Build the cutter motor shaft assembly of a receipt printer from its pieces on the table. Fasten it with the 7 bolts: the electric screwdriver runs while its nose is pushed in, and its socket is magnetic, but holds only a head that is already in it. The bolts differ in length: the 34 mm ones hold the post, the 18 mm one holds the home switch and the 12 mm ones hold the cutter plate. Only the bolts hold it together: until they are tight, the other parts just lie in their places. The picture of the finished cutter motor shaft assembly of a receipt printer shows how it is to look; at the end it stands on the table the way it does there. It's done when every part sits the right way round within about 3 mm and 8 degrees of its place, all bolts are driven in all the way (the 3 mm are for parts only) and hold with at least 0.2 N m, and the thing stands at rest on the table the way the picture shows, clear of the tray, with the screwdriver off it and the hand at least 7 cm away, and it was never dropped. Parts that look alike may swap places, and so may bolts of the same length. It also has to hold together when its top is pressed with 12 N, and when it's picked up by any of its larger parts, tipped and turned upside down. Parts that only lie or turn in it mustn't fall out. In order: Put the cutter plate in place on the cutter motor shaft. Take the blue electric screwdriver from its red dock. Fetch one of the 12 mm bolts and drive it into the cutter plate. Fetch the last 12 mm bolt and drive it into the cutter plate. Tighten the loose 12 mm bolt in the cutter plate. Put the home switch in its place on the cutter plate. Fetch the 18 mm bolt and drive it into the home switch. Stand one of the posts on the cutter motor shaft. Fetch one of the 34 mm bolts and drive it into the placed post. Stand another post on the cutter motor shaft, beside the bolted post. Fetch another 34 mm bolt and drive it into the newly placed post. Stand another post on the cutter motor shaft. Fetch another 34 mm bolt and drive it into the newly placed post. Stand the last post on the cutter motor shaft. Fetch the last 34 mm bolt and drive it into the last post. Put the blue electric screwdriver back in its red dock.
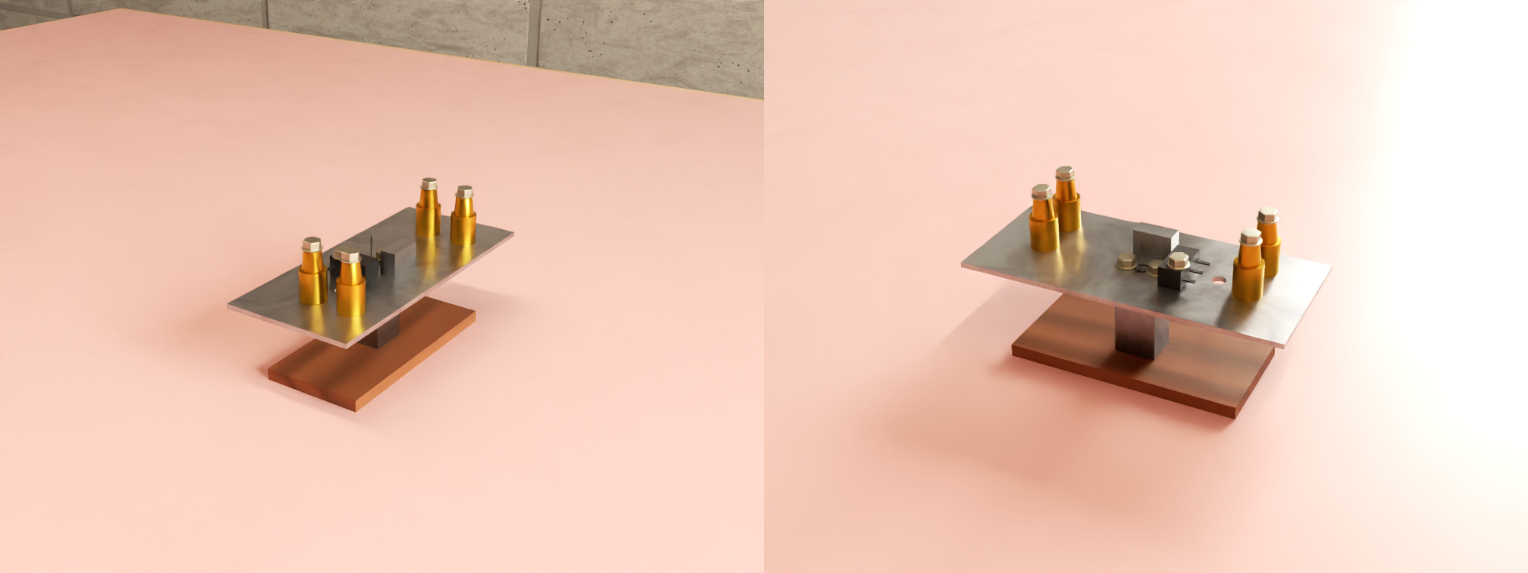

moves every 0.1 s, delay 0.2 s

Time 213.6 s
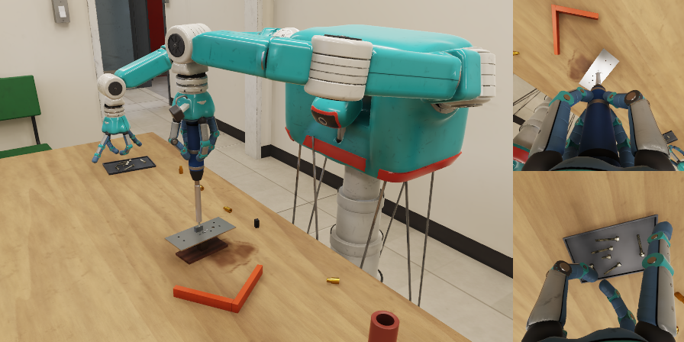C522 R392626590500600501586501449008t500490611i590500614m500511611r404500609e452548623 L467580470500600501416501446024t500518622i519500622m500480622r481500622e528530432

Lt499473481i465498474m497541461r540498465
Lt499473481i465498473m497541461r540498465
Lt499473481i465498473m497541461r540498465
Lt499473481i465498473m497541461r540498465
Lt499473481i465498473m497541461r540498465
Lt499473481i465498473m497541461r540498465
Lt499473481i465498473m497541461r540498465
Lt499473481i465498473m497541461r540498465
Lt499473481i465498473m497541461r540498465
Lt499473481i465498473m497541461r540498465
Lt499473481i465498474m497541461r540498465
Lt499473481i465498474m497541461r540498465
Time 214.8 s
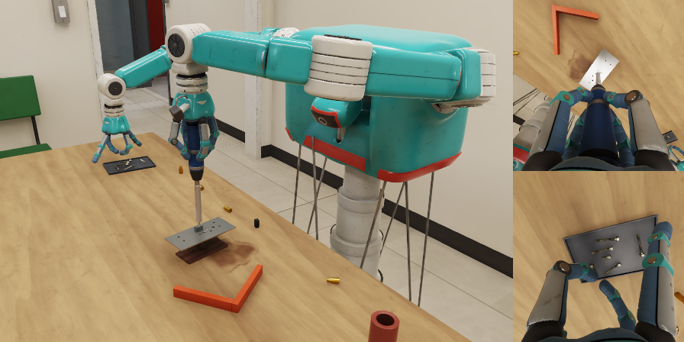C522 R392626590500600501586501449008t500490611i590500614m500511611r404500609e452548623 L467580470500600501416501446024t500518622i519500622m500480622r481500622e528530432

Lt499473481i465498473m497541461r540498465
Lt499473481i465498473m497541461r540498465
L501499500t499473481i465498473m497541461r540498465
L502501499t499473481i465498474m497541461r540498465
L503503499t499473481i465498474m497541461r540498465
L503503499t499473481i465498474m497541461r540498465
L502503499t499473481i465498473m497541461r540498465
L502503499t499473481i465498473m497541461r540498465
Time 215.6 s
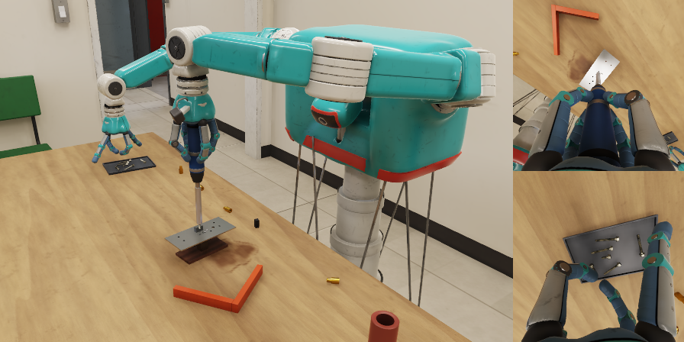C522 R392626590500600501586501449008t500490611i590500614m500511611r404500609e452548623 L467581470500600501416501446024t500518622i519500622m500480622r481500622e528531431

L502502499t499473481i465498473m497541461r540498465
L501501500t499473481i465498474m497541461r540498465
L501500500t499473481i465498474m497541461r540498465
L501500501t499473481i465498473m497541461r540498465
Lt499473481i465498473m497541461r540498465
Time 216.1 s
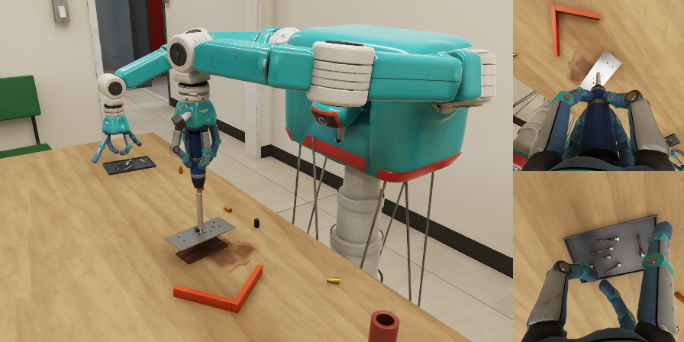C522 R392626590500600501586501449008t500490611i590500614m500511611r404500609e452548623 L468584469500600501416501446024t500518622i519500622m500480622r481500622e529532430

L501499500t499473481i465498473m497541461r540498465
L501499500t499473481i465498473m497541461r540498465
L501500500t499473481i465498474m497541462r540498465
Lt499473481i465498474m497541462r540498465
L501498501t499473481i465498474m497541462r540499465
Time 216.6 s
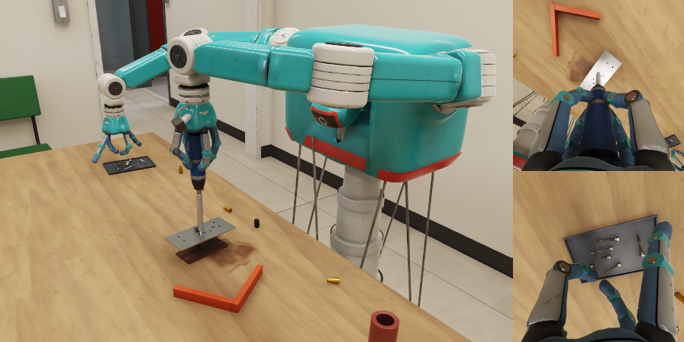C522 R392626590500600501586501449008t500490611i590500614m500511611r404500609e452548623 L468585469500600501416501446024t500518622i519500622m500480622r481500622e529533430

Lt499473481i465498473m497541461r540499465
Lt499473481i465498473m497541461r540499465
L501498500t499473481i465498473m497541461r540499465
Lt499473481i465498473m497541461r540499465
Lt499473481i465498474m497541462r540499465
Lt499473481i465498474m497541462r540499465
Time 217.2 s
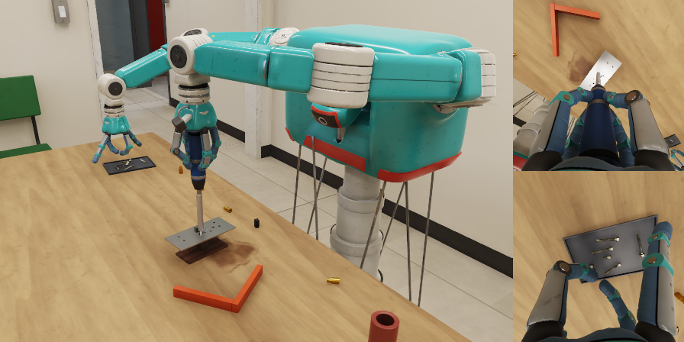C522 R392626591500600501586501449008t500490611i590500614m500511611r404500609e452548623 L468585469500600501416501446024t500518622i519500622m500480622r481500622e529533430

Lt499473481i465498474m497541462r540499465
Lt499473481i465498473m497541461r540499465
Lt499473481i465498473m497541461r540499465
L500497501t499473481i465498473m497541461r540499465
L500496501t499473481i465498474m497541462r540499465
L500495502t499473481i465498474m497541462r540499465
L499495503t499473481i465498473m497541461r540499465
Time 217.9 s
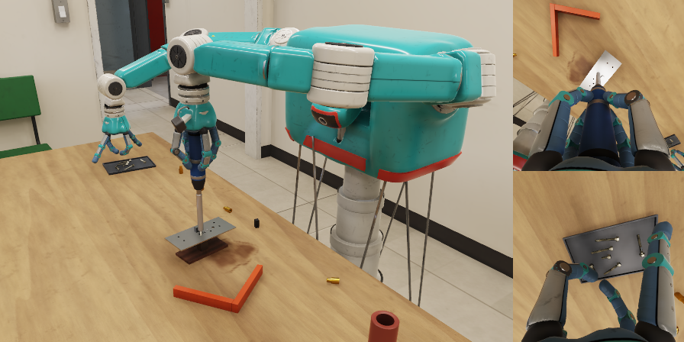C522 R392626590500600501586501449008t500490611i590500614m500511611r404500609e452548623 L467585469501600501416501446024t500518622i519500622m500480622r481500622e529533430

L498497503t499473481i465498473m497541461r540499465
Lt499473481i465498473m497541461r540499465
L501499501t499473481i465498474m497541462r540499465
L501499501t499473481i465498474m497541462r540499465
L501500501t499473481i465498473m497541461r540499465
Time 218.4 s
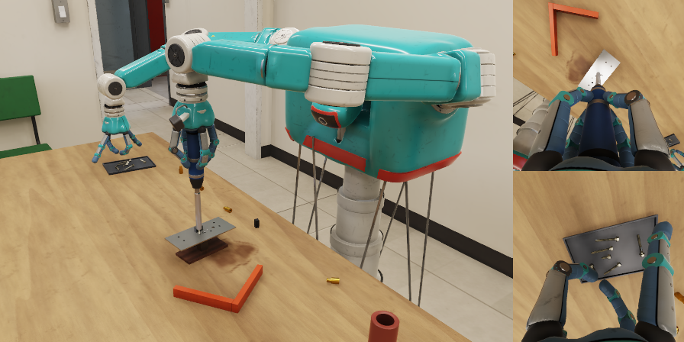C522 R391626590500600501586501449008t500490611i590500614m500511611r404500609e452548623 L467584470501600501416501446024t500518622i519500622m500480622r481500622e528533431

Lt499473481i465498473m497541461r540499465
L501499500t499473481i465498473m497541461r540499465
L500499500t499473481i465499474m497541462r540499465
L500499500t499473481i465499474m497541462r540499465
L501500500t499473481i465499474m497541462r540499465
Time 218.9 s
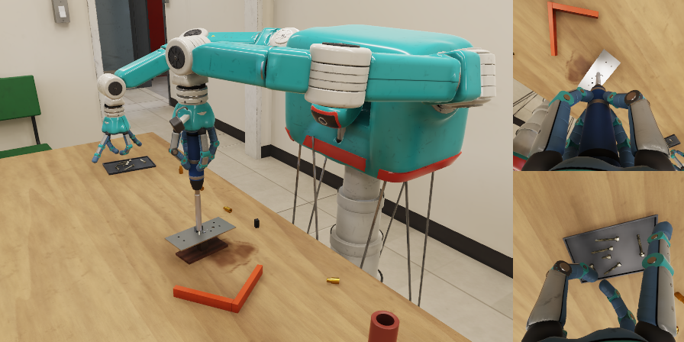C522 R392626590500600501586501449008t500490611i590500614m500511611r404500609e452548623 L467585470500600501416501446024t500518622i519500622m500480622r481500622e528533431

L501500500t499473481i465499474m497541462r540499465
L501500500t499473481i465499473m497541461r540499465
L501499501t499473481i465499474m497541462r540499465
Lt499473481i465499474m497541462r540499465
L501499501t499473481i465499474m497541462r540499465
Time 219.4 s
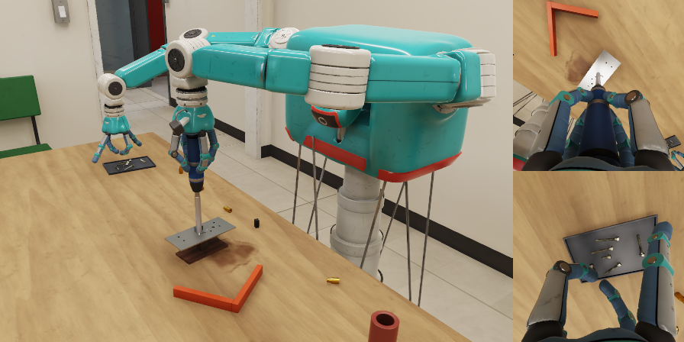C522 R392626590500600501586501449008t500490611i590500614m500511611r404500609e452548623 L466586469501600501416501446024t500518622i519500622m500480622r481500622e528534431

Lt499473481i465499474m497541462r540499465
L501500500t499473481i465499474m497541462r540499465
L501498500t499473481i465499474m497541462r540499465
Lt499473481i465499474m497541462r540499465
Lt499473481i465499474m497541462r540499465
Lt499473481i465499474m497541462r540499465
Lt499473481i465499474m497541462r540499465
Lt499473481i465499474m497541462r540499465
Lt499473481i465499474m497541462r540499465
Lt499473481i465499474m497541462r540499465
Lt499473481i465499474m497541462r540499465
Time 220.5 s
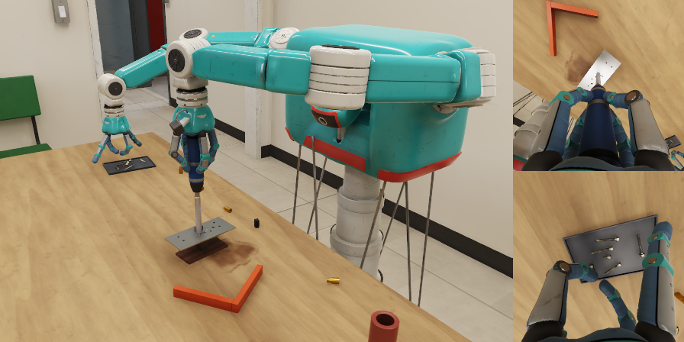C522 R392626591500600501586501449008t500490611i590500614m500511611r404500609e452548623 L467587470500600501416501446024t500518622i519500622m500480622r481500622e528534431

Lt499473481i465499474m497541462r540499465
Lt499473481i465499474m497541462r540499465
Lt499473481i465499474m497541462r540499465
Lt499473481i465499474m497541462r540499465
Lt499473481i465499474m497541462r540499465
Lt499473480i465499473m497541462r540499465
Lt499473480i465499473m497541462r540499465
Lt499473481i465499474m497541462r540499465
Lt499473481i465499473m497541462r540499465
Lt499473481i465499473m497541462r540499465
Lt499473481i465499473m497541462r540499465
Lt499473481i465499473m497541462r540499465
Lt499473481i465499473m497541462r540499465
Lt499473481i465499473m497541462r540499465
Lt499473481i465499473m497541462r540499465
Lt499473481i465499473m497541462r540499465
Lt499473481i465499473m497541462r540499465
Lt499473481i465499473m497541462r540499465
Lt499473481i465499473m497541462r540499465
Lt499473481i465499473m497541462r540499465
Lt499473481i465499473m497541462r540499465
Lt499473481i465499473m497541462r540499465
Lt499473481i465499473m497541462r540499465
Lt499473481i465499473m497541462r540499465
Lt499473481i465499473m497541462r540499465
Lt499473481i465499473m497541462r540499465
Lt499473481i465499473m497541462r540499465
Lt499473481i465499473m497541462r540499465
Lt499473481i465499473m497541462r540499465
L501500500t499473481i465499473m497541462r540499465
L501503500t499473481i465499473m497541462r540499465
L501506500t499473481m497540463r540499465
L501506501t499473481m497540463r540499465
L501506501t499473481m497540463r540499465
L501507500499500500500t499473481i465499473m497541462r540499465
L501508500t499473481i465499473m497540463r540499465
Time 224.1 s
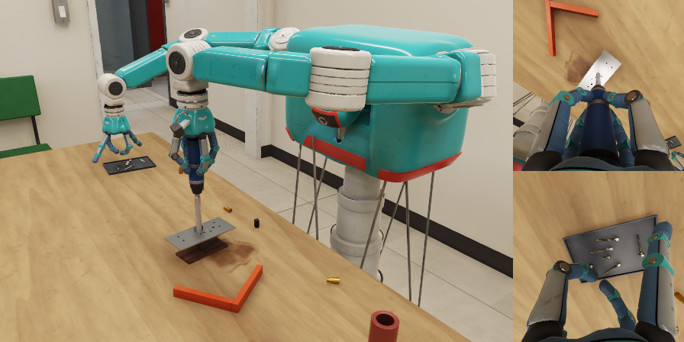C522 R392626591499600501586501449008t500490611i590500614m500511611r404500609e452548623 L467588470500600501416501446024t500517622i519500622m500480622r481500622e528534431

Lt499473481i465499473m497540463r540499465
Lt499473481i465499473m497540463r540499465
Lt500472479i462500467m500539467r539500467
hold
hold
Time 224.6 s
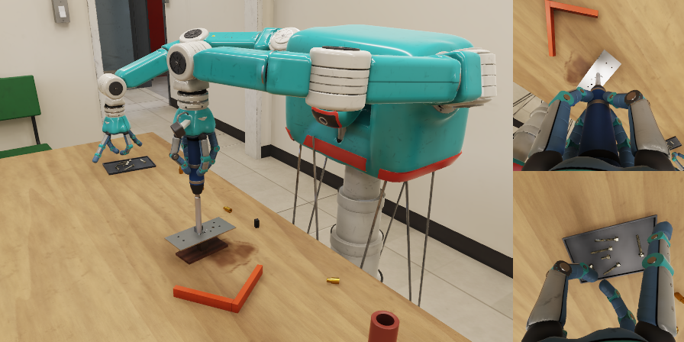C522 R392626591499600501586501449008t500490611i590500614m500511611r404500609e452548623 L467588470500600500416500446024t500517622i519500622m500480622r481500622e528534431

L500508500t500472480i462500468
L500504500
L499456499
L498396498
L500402501
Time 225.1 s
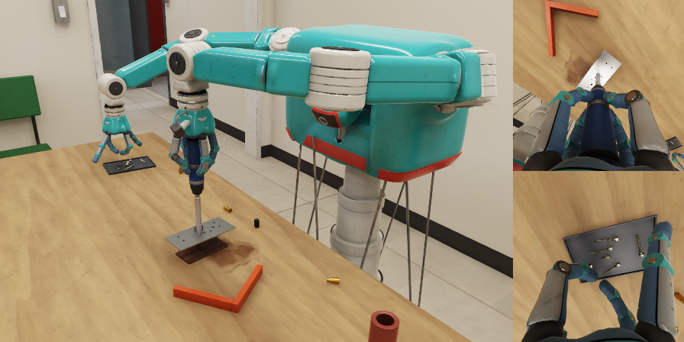C522 R392626591499600501586501449008t500490611i590500614m500511611r404500609e452548623 L467588470500600500416500446024t500517622i518500622m500480622r481500622e528535431

L503456504
hold
hold
hold
hold
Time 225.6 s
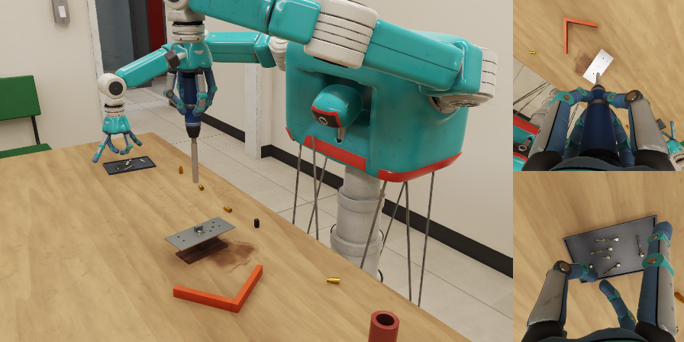C522 R392626590500600501586501449008t500490611i590500614m500511611r404500609e452548623 L466557469500600500416500446024t500517622i518500622m500480622r481500622e529518436

hold
hold
hold
hold
hold
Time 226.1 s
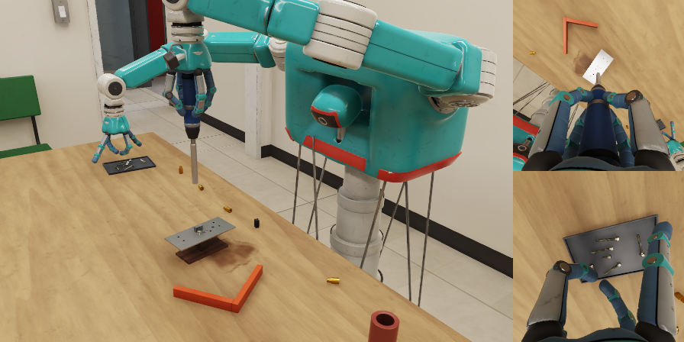C522 R391626590500600501586501449008t500490611i590500614m500511611r404500609e452548623 L466558469500600500416500446024t500517622i518500622m500480622r481500622e529518436

hold
hold
hold
hold
hold
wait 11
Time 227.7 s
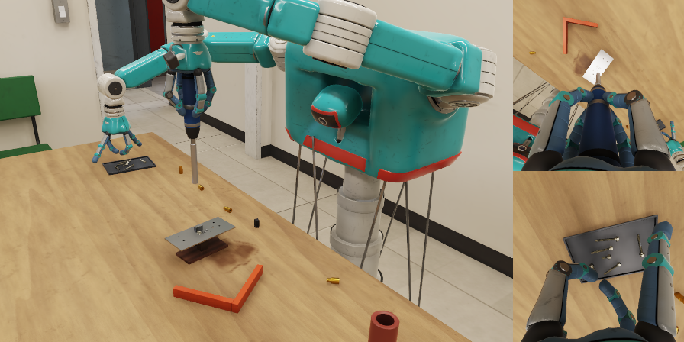C522 R392626590500600501586501449008t500490611i590500614m500511611r404500609e452548623 L466557469500600500416500446024t500517622i518500622m500480622r481500622e529518436

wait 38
Lr539501467
Lr539501467
Lr539501467
Lr539501467
Lr539501467
Li462501468r539501467
Li462501468r539501467
Li462501468r539501467
Li462501468r539501467
Li462501468r539501467
Li462501468r539501467
Li462501468r539501467
Li462501468r539501467
Li462501468r539501467
Li462501468r539501467
Li462501468r539501467
Li462501468r539501467
Li462501468r539501467
Li462501468r539501467
Li462501468r539501467
Li462501468r539501467
Li462501468r539501467
Li462501468r539501467
Li462501468r539501467
Li462501468r539501467
Li462501468r539501467
Li462501468r539501467
Li462501467r539501467
Li462501467r539501467
Li462501468r539501467
Li462501468r539501467
Li462501468r539501467
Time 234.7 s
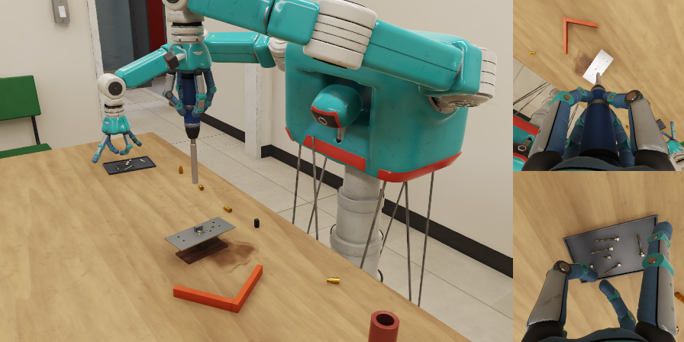C522 R392626590500600501586501449008t500490611i590500614m500511611r404500609e452548623 L466557469500600500416500446024t500517622i518500622m500480622r481500622e529518436

Li462501468r539501467
Li462501468r539501467
Li462501468r539501467
Li462501468r539501467
Li462501468r539501467
Li462501468r539501467
Li462501468r539501467
Li462501468r539501467
Li462501468r539501467
Li462501468r539501467
Li462501468r539501467
Li462501468r539501467
Li462501468r539501467
Li462501468r539501467
Li462501468r539501467
Li462501468r539501467
Li462501468r539501467
Li462501468r539501467
Li462501468r539501467
Li462501468r539501467
Li462501468r539501467
Li462501468r539501467
Li462501468r539501467
Li462501468r539501467
Li462501468r539501467
Li462501468r539501467
Li462501468r539501467
Li462501468r539501467
Li462501468r539501467
Li462501468r539501467
Li462501468r539501467
Li462501468r539501467
Li462501468r539501467
Li462501468r539501467
Li462501468r539501467
Li462501468r539501467
Li462501468r539501467
Li462501468r539501467
Li462501468r539501467
Li462501468r539501467
Li462501468r539501467
Li462501468r539501467
Li462501468r539501467
Li462501468r539501467
Li462501468r539501467
Li462501468r539501467
Li462501468r539501467
Li462501468r539501467
Li462501468r539501467
Li462501468r539501467
Li462501468r539501467
Li462501468r539501467
Li462501468r539501467
Li462501468r539501467
Li462501468r539501467
Li462501468r539501467
Li462501468r539501467
Li462501468r539501467
Li462501468r539501467
Li462501468r539501467
Li462501468r539501467
Li462501468r539501467
Li462501468r539501467
Li462501468r539501467
Li462502468r539501467
Li462502468r539502467
Li462502468r539502467
Li462502468r539502467
Li462502468r539502467
Li462502468r539502467
Li462502468r539502467
Li462502468r539502467
Li462502468r539502467
Li462502468r539502467
Li462502468r539502467
Li462502468r539502467
Li462502468r539502467
Li462502468r539502467
Li462502468r539502467
Li462502468r539502467
Li462502468r539502467
Li462502468r539502467
Li462502468r539502467
Li462502468r539502467
Li462502468m499539468r539502467
Li462502468m499539468r539502467
Li462502468r539502467
Li462502468r539502467
Li462502468r539502467
Li462502468r539502467
Li462502468r539502467
Li462502468r539502467
Li462502468r539502467
Li462502468r539502467
Li462502468r539502467
Li462502468r539502467
Li462502468r539502467
Li462502468r539502467
Li462502468m499539468r539502467
Li462502468m499539468r539502467
Li462502468m499539468r539502467
Li462502468m499539468r539502467
Li462502468m499539468r539502467
Li462502468m499539468r539502467
Li462502468m499539468r539502467
Li462502468m499539468r539502467
Li462502468m499539468r539502467
Li462502468m499539468r539502467
Li462502468m499539468r539502467
Li462502468m499539468r539502467
Li462502468m499539468r539502467
Li462502468m499539468r539502467
Li462502468m499539468r539502467
Li462502468m499539468r539502467
Li462502468m499539468r539502467
Li462502468m499539468r539502467
Li462502468m499539468r539502467
Li462502468m499539468r539502467
Li462502468m499539468r539502467
Li462502468m499539468r539502467
Li462502468m499539468r539502467
Li462502468m499539468r539502467
Li462502468m499539468r539502467
Li462502468m499539468r539502467
Li462502468m499539468r539502467
Li462502468m499539468r539502467
Li462502468m499539468r539502467
Li462502468m499539468r539502467
Li462502468m499539468r539502467
Li462502468m499539468r539502467
Li462502468m499539468r539502467
Li462502468m499539468r539502467
Li462502468m499539468r539502467
Li462502468m499539468r539502467
Li462502468m499539468r539502467
Li462502468m499539468r539502467
Li462502468m499539468r539502467
Li462502468m499539468r539502467
Li462502468m499539468r539502467
Li462502468m499539468r539502467
Li462502468m499539468r539502467
Li462502468m499539468r539502467
Li462502468m499539468r539502467
Li462502468m499539468r539502467
Li462502468m499539468r539502467
Li462502468m499539468r539502467
Li462502468m499539468r539502467
Li462502468m499539468r539502467
Li462502468m499539468r539502467
Li462502468m499539468r539502467
Li462502468m499539468r539502467
Li462502468m499539468r539502467
Li462502468m499539468r539502467
Li462502468m499539468r539502467
Li462502468m499539468r539502467
Li462502468m499539468r539502467
Li462502468m499539468r539502467
Li462502468m499539468r539502467
Li462502468m499539468r539502467
Li462502468m499539468r539502467
Li462502468m499539468r539502467
Li462502468m499539468r539502467
Li462502468m499539468r539502467
Li462502468m499539468r539502467
Li462502468m499539468r539502467
Li462502468m499539468r539502467
Rt500501500i507500494m500499500 Li462502468m499539468r539502467
R501500501500503500500t500501499i506500495m500498499 Li462502468m499539468r539502467
R502502503500507500500t500502499i504500497m500497499r502500502 Li462502468m499539468r539502467
R503506504500514500500i501500499r503500503 Li462502468m499539468r539502467
R504509505499520500500i499500501m500498499 Li462502468m499539468r539502467
R504511506499522500500t500501500r503500502 Li462502468m499539468r539502467
R503511505500521500500i498500501r502500502 Li462502468m499539468r539502467
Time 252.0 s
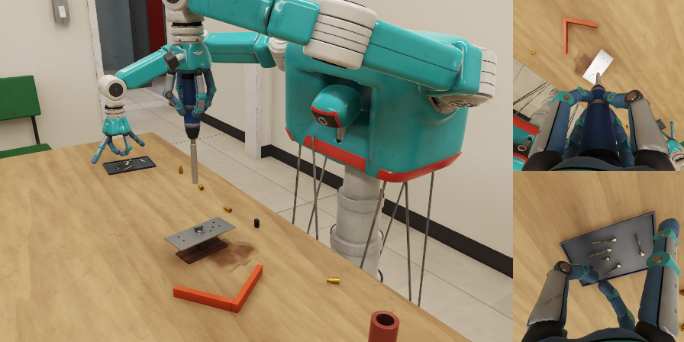C522 R392628591500600501580501440004t500491610i594500611m500509610r405500610e452549623 L466557469500600500416500446024t500517622i518500622m500480622r481500622e529518436

R503512503500515500500t500501500i499500501 Li462502468m499539468r539502467
R502512502500507500500m500499500r503500502 Li462502468m499539468r539502467
R502508502i498500502r501500501 Li462502468m499539468r539502467
R502503501t500499501i504500496m500501501r496500496 Li462502468m499539468r539502467
R501500501i504500496r494500495 Li462502468m499539468r539502467
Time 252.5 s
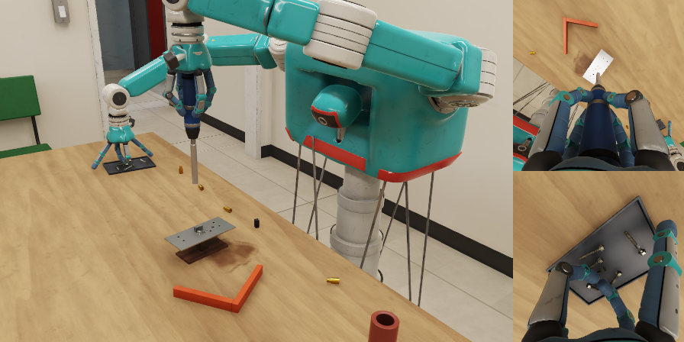C522 R393635593500600501558500418002t500492610i592500612m500508610r408500612e453552624 L466558469500600500416500446024t500517622i518500622m500480622r481500622e529518436

Ri503500497m500501501 Li462502468m499539468r539502467
Ri502500498 Li462502468m499539468r539502467
R501499500i504500496 Li462502468m499539468r539502467
Li462502468m499539468r539502467
R501499501 Li462502468m499539468r539502467
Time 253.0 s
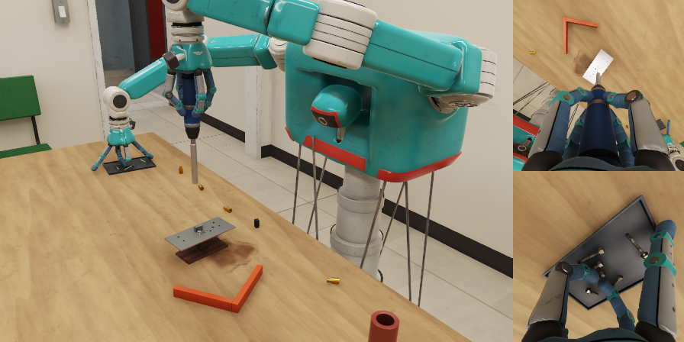C522 R393637593501600501558500418003t500492611i591500613m500508611r405500609e453553623 L466558469500600500416500446024t500517622i518500622m500480622r481500622e529518436

R501499501500503500500 Li462502468m499539468r539502467
R502499501500506500500 Li462502468m499539468r539502467
R503498500500510500500 Li462502468m499539468r539502467
R503498500500515501500 Li462502468m499539468r539502467
R503498500500519501500 Li462502468m499539468r539502467
R503498500500521500500 Li462502468m499539468r539502467
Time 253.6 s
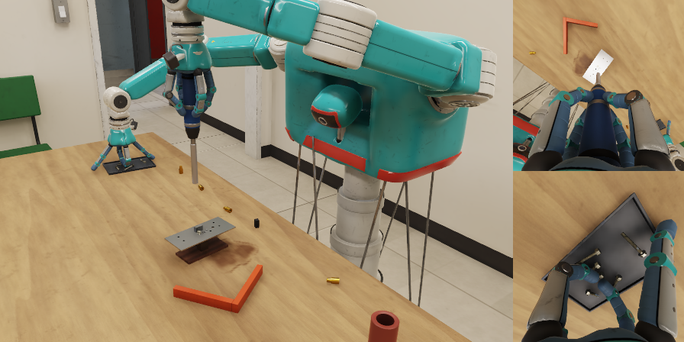C522 R394637594501600501550501414003t500492611i592500612m500508611r404500609e453553624 L466557469500600500416500446024t500517622i518500622m500480622r481500622e529518436

R504498500499521500500e500496500 Li462502468m499539468r539502467
R504499499499520500500 Li462502468m499539468r539502467
R504498499500518500500 Li462502468m499539468r539502467
R504500499500516500500 Li462502468m499539468r539502467
R502499500500512500500 Li462502468m499539468r539502467
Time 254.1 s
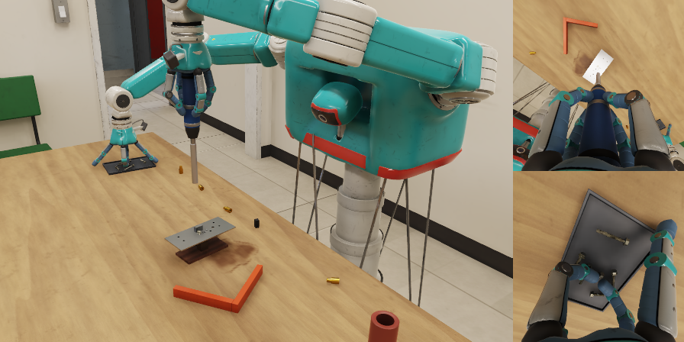C522 R395636593500600500515500401003t500492611i592500612m500508611r404500609e453551625 L466557469500600500416500446024t500517622i518500622m500480622r481500622e529517436

R502498500500508500500 Li462502468m499539468r539502467
R501497500500504500500 Li462502468m499539468r539502467
Li462502468m499539468r539502467
Li462502468m499539468r539502467
Li462502468m499539468r539502467
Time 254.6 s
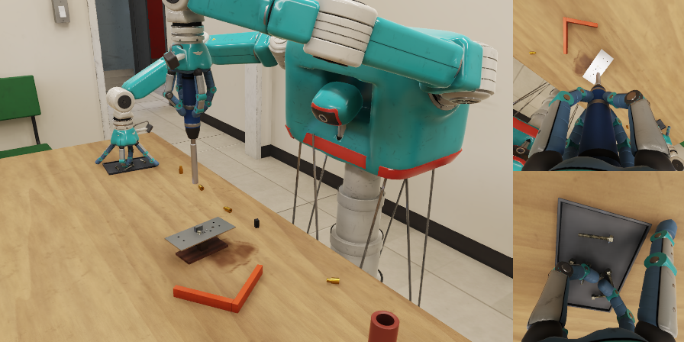C522 R396637593501600501495501400003t500492611i592500612m500508611r404500609e453551625 L466558469500600500416500446024t500517622i518500622m500480622r481500622e529517436

Li462502468m499539468r539502467
Li462502468m499539468r539502467
Li462502468m499539468r539502467
Li462502468m499539468r539502467
Li462502468m499539468r539502467
Li462502468m499539468r539502467
R501496500 L501497501501500500500i462502468m499539468r539502467
R501490501 L500497502503500500500i462502468m499539468r539502467
R499482501500502500500t500498500m500502500 L499498503505500500500i462502468m499539468r539502467
R497475502500506500500 L498499505507500500500i462502468m499539468r539502467
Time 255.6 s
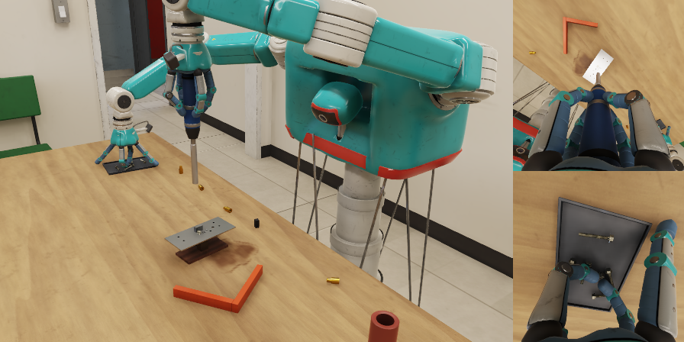C522 R396637593501600501495501400003t500492611i592500612m500508611r404500609e453551625 L466558469500600501416501446024t500517622i518500622m500480622r481500622e529518436

R494473502500510500500t500498500m500502500 L497500506509500500500i462502468m499539468r539502467
R492478503500513500500 L496500506511500500500i462502468m499539468r539502467
R492487502500513500500 L496500506511500500500i462502468m499539468r539502467
R496498502500508500500 L496500507511500500500i462502468m499539468r539502467
R499503501500503500500 L495499507511500500500i462502468m499539468r539502467
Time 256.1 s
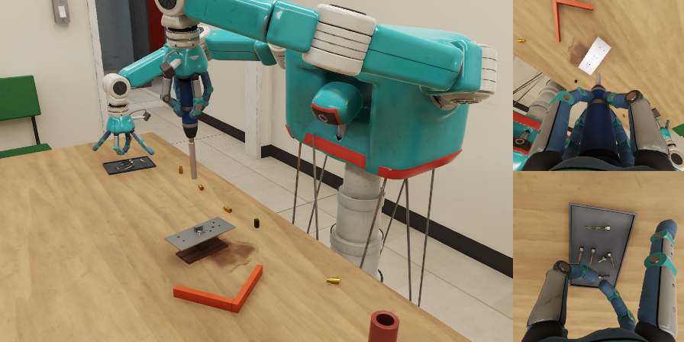C522 R393626594501600501481501402007t500489611i592500612m500510611r404500609e454547626 L464558472501599515416509447024t500517622i518500622m500480622r481500622e528521435

R501502501 L495500506512500500500t500472479i462502467m499539468r539502466
L496501506511500500500i462502467m499539468r539502466
L496501507511500500500i462503468m499539468r539502467
L496501507510500500500i462503468m499539468r539502467
L497500505508500500500i462503468m499539468r539502467
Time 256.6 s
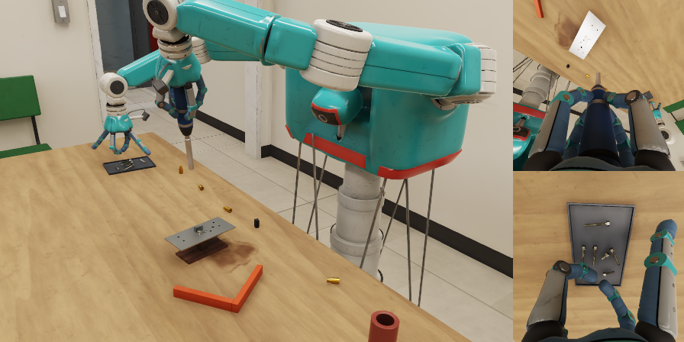C522 R392626594501600501474501403008t500489611i592500612m500510611r404500609e453547625 L461560476501593536416520450024t500517622i518500622m500480622r481500622e527526434

L498500503507499500500i462503467m499539468r539502466
L499499503505500500500i462503467m499539468r539502466
L500498503503500500500i462503467m499539468r539502466
L500498502i462503467m499539468r539502466
Li462503467m499539468r539502466
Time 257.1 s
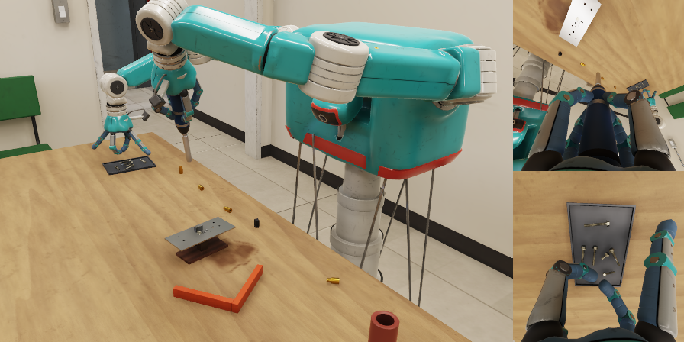C522 R392626594501600501474501403008t500489611i592500612m500510611r404500609e453547625 L459561478501587549416528453024t500517621i518500622m500480622r481500622e527531435

Li462503467m499539468r539502466
Li462503467m499539468r539502466
Li462503467m499539468r539502466
Li462503467m499539468r539503466
Li462503467m499539468r539503466
Li462503467m499539468r539503466
Li462503467m499539468r539503466
Li462503467m499539468r539503466
Li462503467m499539468r539503466
Li462503467m499539468r539503466
Li462503467m499539468r539503466
Li462503467m499539468r539503466
Li462503467m499539468r539503466
Li462503467m499539468r539503466
Li462503467m499539468r539503466
Li462503467m499539468r539503466
Li462503467m499539468r539503466
Li462503467m499539468r539503466
Li462503467m499539468r539503466
Li462503467m499539468r539503466
Li462503467m499539468r539503466
Li462503467m499539468r539503466
Li462503467m499539468r539503466
Li462503467m499539468r539503466
Li462503467m499539468r539503466
Li462503467m499539468r539503466
Li462503467m499539468r539503466
Li462503467m499539468r539503466
Li462503467m499539468r539503466
Li462503467m499539468r539503466
Li462503467m499539468r539503466
Li462503467m499539468r539503466
Li462503467m499539468r539503466
Li462503467m499539468r539503466
Li462503467m499539468r539503466
Li462503467m499539468r539503466
Li462503467m499539468r539503466
Li462503467m499539468r539503466
Li462503467m499539468r539503466
Li462503467m499539468r539503466
Li462503467m499539468r539503466
Li462503467m499539468r539503466
Li462503467m499539468r539503466
Li462503467m499539468r539503466
Li462503467m499539468r539503466
Li462503467m499539468r539503466
Li462503467m499539468r539503466
Li462503467m499539468r539503466
Li462503467m499539468r539503466
Li462503467m499539468r539503466
Li462503467m499539468r539503466
Li462503467m499539468r539503466
Li462503467m499539468r539503466
Li462503467m499539468r539503466
Li462503467m499539468r539503466
Li462503467m499539468r539503466
Li462503467m499539468r539503466
Li462503467m499539468r539503466
Li462503467m499539468r539503466
Li462503467m499539468r539503466
Li462503467m499539468r539503466
Li462503467m499539468r539503466
Li462503467m499539468r539503466
Li462503467m499539468r539503466
Li462503467m499539468r539503466
Li462503467m499539468r539503466
Li462503467m499539468r539503466
R503502500t500501499m500498499 Li462503467m499539468r539503466
R507508499500498500500t500505497i502500498m500493496r501500501 Li462503467m499539468r539503466
R509514499500496500500t500509494i499500500m500487491r504500503 Li462503467m499539468r539503466
R508518499t500510492i497500502m500485488r506500505 Li462503467m499539468r539503466
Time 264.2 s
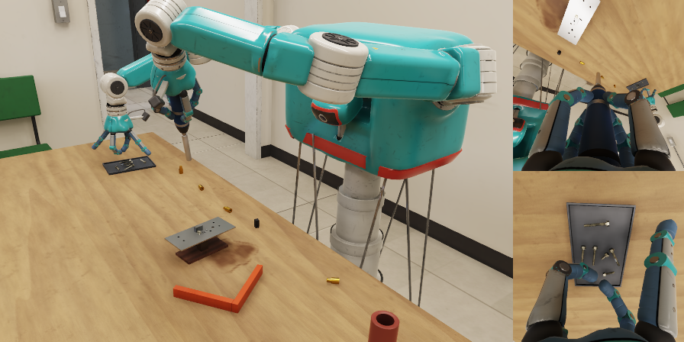C522 R392627594501600501474501403007t500489611i592500612m500510611r404500609e453548625 L459561479501586550416529453024t500517621i518500622m500480622r481500622e526531435

R505517499500498501500t500507496i496500503m500490493r506500505 Li462503468m499539469r539503466
R502512500t500497504i508500493m500504504r496500497 Li462503468m499539469r539503466
R501506501t500497504 Li462503467m499539468r539503466
Rr496500496 Li462503468m499539468r539503466
Rr497500497 Li462503468m499539468r539503466
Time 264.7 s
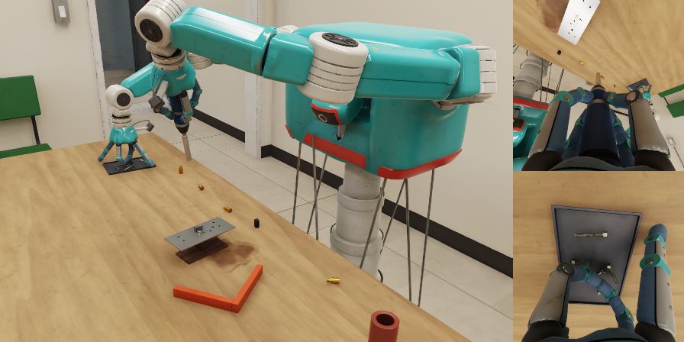C522 R395636593500600501479501402000t500495608i587500616m500504608r409500613e454551625 L459561479501586550416529453024t500517621i518500622m500480622r481500622e526531435

Ri502500498r497500497 Li462503468m499539468r539503466
R501499500i502500498r498500498 Li462503467m499539468r539503466
Li462503467m499539468r539503466
Ri502500498 Li462503468m499539468r539503466
Rr498500498 Li462503468m499539468r539503466
R501499500500502500500r498500498 Li462503468m499539468r539503466
R502499499500505500500i504500496r498500498 Li462503467m499539468r539503466
R503498499500509500500r498500498 Li462503467m499539468r539503466
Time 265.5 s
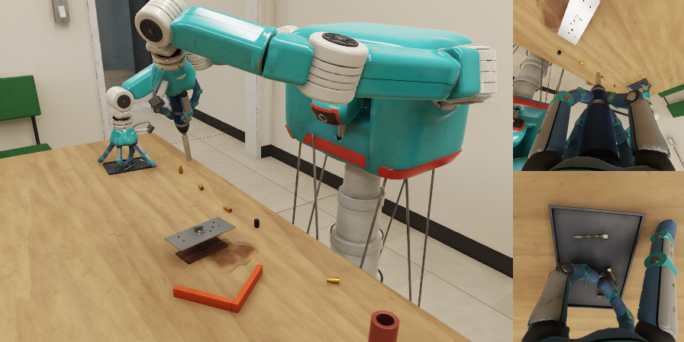C522 R395637593500600501479501402002t500492611i592500612m500508611r408500612e454552625 L459561479501586550416529453024t500517621i518500622m500480622r481500622e526531435

R504498499499512500500r498500498 Li462503468m499539468r539503466
R504498499499512500500 Li462503468m499539468r539503466
R503498499500508500500 Li462503468m499539468r539503466
R502498500500504500500r496500497 Li462503468m499539468r539503466
R502498500500502500500 Li462503467m499539468r539503466
